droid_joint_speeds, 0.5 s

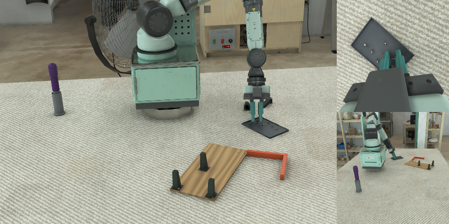R joints -105 63 -30 120 8 3 87, 175 330 27, 44 -5 -90, -11 -99 0, 17. Camera 1819 -7 840, -91 0 -42, 3 100 -4

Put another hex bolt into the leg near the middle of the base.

[-0.05, 0.06, -0.03, -0.02, 0.02, -0.02, 0.01, 0.82]
